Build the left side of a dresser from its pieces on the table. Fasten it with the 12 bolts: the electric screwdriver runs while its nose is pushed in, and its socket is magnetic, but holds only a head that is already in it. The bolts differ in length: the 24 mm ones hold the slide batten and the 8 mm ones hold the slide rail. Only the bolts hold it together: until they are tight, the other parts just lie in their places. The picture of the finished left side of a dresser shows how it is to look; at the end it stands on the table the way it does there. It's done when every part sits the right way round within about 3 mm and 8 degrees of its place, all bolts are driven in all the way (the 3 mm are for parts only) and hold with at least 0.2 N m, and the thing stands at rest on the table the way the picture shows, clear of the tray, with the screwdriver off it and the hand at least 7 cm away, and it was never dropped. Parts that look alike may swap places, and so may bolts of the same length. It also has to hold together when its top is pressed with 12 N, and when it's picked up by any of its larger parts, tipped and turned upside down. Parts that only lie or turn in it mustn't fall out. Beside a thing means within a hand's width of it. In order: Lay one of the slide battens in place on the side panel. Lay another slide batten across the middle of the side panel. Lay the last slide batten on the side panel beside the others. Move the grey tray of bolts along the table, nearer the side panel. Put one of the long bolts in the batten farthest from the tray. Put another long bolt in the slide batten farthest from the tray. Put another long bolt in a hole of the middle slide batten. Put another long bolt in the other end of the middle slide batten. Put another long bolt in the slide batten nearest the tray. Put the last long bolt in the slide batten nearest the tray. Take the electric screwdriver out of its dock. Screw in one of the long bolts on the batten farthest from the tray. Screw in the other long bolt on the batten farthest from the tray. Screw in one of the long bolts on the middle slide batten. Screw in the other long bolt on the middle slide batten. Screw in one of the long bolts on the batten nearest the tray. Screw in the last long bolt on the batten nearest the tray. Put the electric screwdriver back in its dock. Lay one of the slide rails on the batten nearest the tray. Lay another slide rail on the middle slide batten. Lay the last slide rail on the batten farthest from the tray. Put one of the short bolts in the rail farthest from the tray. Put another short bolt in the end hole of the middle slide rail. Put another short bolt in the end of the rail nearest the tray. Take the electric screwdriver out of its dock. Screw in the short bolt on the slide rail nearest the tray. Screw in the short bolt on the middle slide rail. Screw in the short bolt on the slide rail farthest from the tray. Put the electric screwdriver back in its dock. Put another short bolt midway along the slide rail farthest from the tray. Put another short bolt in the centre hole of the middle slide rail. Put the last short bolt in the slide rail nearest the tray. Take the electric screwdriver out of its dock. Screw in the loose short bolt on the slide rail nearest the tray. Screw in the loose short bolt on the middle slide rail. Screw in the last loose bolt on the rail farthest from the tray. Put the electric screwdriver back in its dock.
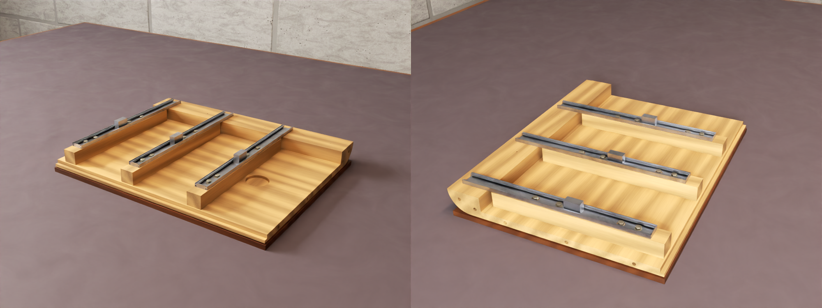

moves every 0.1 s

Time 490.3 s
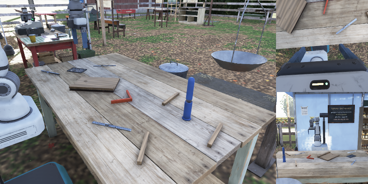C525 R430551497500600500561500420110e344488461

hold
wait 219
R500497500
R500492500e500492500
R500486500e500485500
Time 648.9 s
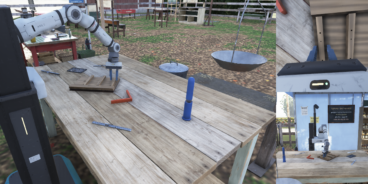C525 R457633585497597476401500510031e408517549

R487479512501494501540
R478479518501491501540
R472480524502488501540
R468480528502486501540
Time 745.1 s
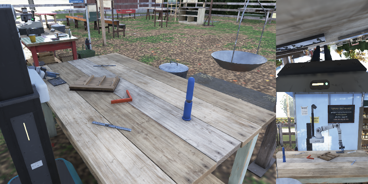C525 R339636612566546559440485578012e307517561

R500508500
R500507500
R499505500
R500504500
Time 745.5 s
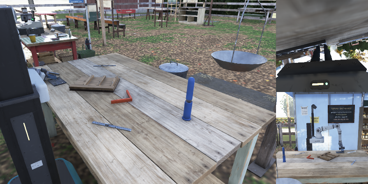C525 R339639612566546559440485578012e307520562

hold
hold
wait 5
R500501499500500500488
hold
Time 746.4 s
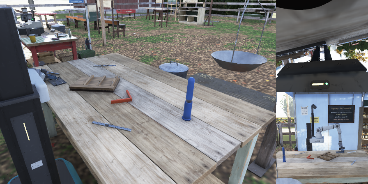C525 R339639612566546559440485578012e307521562

hold
hold
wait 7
R500500500
R500498500
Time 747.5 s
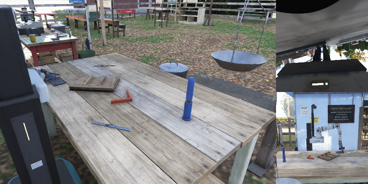C525 R339639611566546560440485578006e307521562

R501495500499500500500
R503490500499501500500
R506487499498503499500
R511485498497506497500
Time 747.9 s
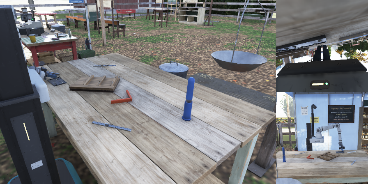C525 R340636611567547557441487580006e308517561

R518485496495508495500
R524486495492511494500
R528487495491514494500
R528488495490514495500
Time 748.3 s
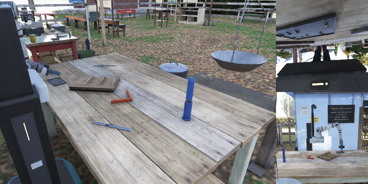C525 R350630609579546541454500589006e312513562

R528489494489514496500
R528489494488514497500
R528490495488514499500
R527490494488514501500
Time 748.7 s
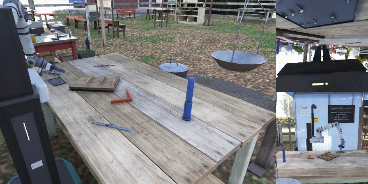C525 R362625607587547515474518595006e321511564

R526490493487513502500
R525491493487513504500
R525493494488513505500
R526493495489512506500
